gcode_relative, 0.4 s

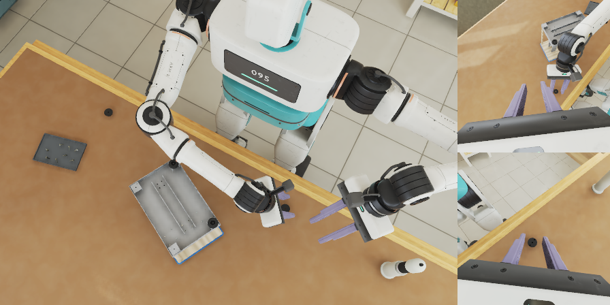R 315 208 44, -32 38 -87, 76 65 0, 46. L 389 293 288, 38 -32 -87, -65 -76 0, 38. Base. Camera 624 176 1220, -30 -16 -94, -49 87 0

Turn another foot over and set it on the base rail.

T1 G91 G1 X0.2 Y-0.4 Z-4.3 A-0.1 B0.1 C0.1 S43.7
